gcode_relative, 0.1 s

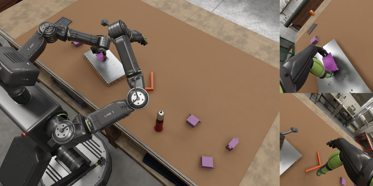R 557 -129 1056, 0 0 -100, 100 0 0, 96, tips 15 -12 123, 21 106 124, 4 106 125, -13 107 122, -28 104 102. L 562 151 806, 0 1 -100, -25 -97 0, 63, tips 15 -8 125, 23 -85 126, 6 -87 125, -10 -43 57, -22 -41 51. Base. Camera -32 -666 1863, 42 35 -84, 64 -77 0

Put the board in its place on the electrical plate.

T2 G91 G1 X-0.6 Y0.2 Z-0.7 A0.0 B0.0 C0.0 S48.6
